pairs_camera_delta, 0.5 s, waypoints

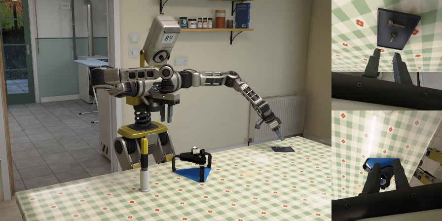R 2 39 1639, -1 97 23, -84 -13 52, 24. L 656 154 2130, 54 83 15, 7 -23 97, 26. Base. Camera 703, 0 -97 -23

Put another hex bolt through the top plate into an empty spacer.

R: position x=+1 y=+0 z=+0 rotation rx=+0.3 ry=+0.2 rz=-0.1 | L: position x=+8 y=+20 z=+13 rotation rx=-0.1 ry=+0.1 rz=-0.6
